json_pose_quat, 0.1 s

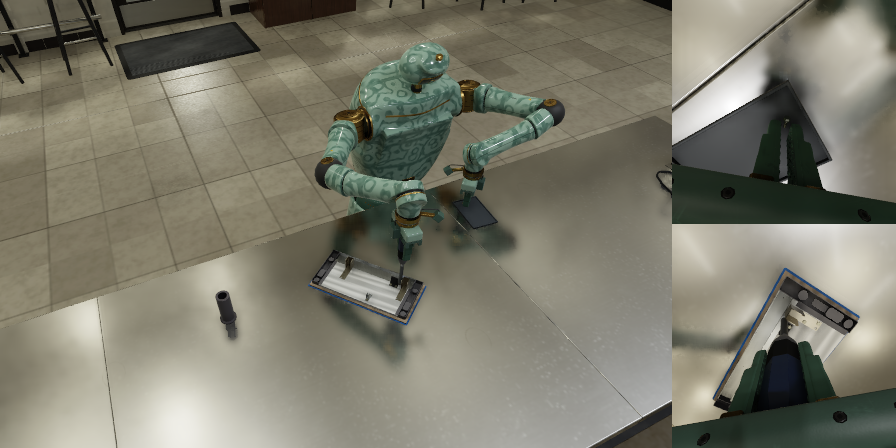R 646 -312 158, 0 -1 -100, 99 -14 0, 30. L 415 92 16, -1 1 -100, -67 74 1, 8. Base. Camera 1472 -873 1192, -67 29 -68, 41 91 -2
{"right": {"position": [0.646, -0.312, 0.158], "rotation": [0.003, 0.755, 0.656, -0.002], "gripper": 0.030}, "left": {"position": [0.415, 0.092, 0.016], "rotation": [0.003, 0.360, -0.933, -0.004], "gripper": 0.008}, "base": [0.000, 0.000, 0.000]}

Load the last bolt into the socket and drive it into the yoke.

{"right": {"position": [0.646, -0.312, 0.156], "gripper": 0.000}, "left": {"rotation": [0.002, 0.361, -0.933, -0.004], "gripper": 0.009}}
